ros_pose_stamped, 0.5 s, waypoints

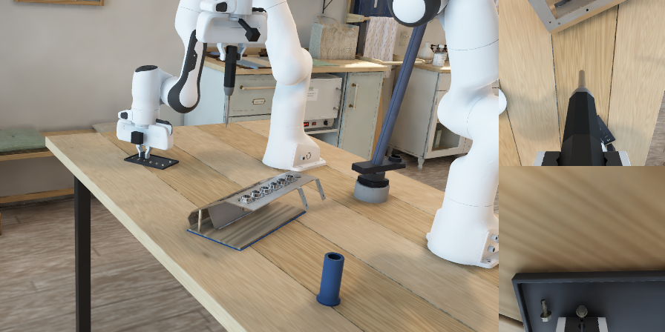R 486 -552 17, 0 1 -100, -51 86 0, 2. L 412 -181 394, 0 0 -100, 100 0 0, 28. Camera 1229 1119 595, -54 -78 -31, -83 55 8
right_pose: {position: {x: 0.4856, y: -0.5520, z: 0.0167}, orientation: {x: -0.263, y: 0.965, z: 0.003, w: 0.003}}
right_gripper: {position: 0.0016}
left_pose: {position: {x: 0.4120, y: -0.1810, z: 0.3940}, orientation: {x: 0.708, y: 0.707, z: -0.002, w: 0.001}}
left_gripper: {position: 0.0281}

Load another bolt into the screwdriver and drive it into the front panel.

right_pose: {position: {x: 0.4792, y: -0.5177, z: 0.0687}, orientation: {x: -0.163, y: 0.984, z: 0.076, w: -0.006}}
right_gripper: {position: 0.0002}
left_pose: {position: {x: 0.4122, y: -0.1809, z: 0.3949}, orientation: {x: 0.708, y: 0.706, z: -0.002, w: 0.001}}
left_gripper: {position: 0.0000}
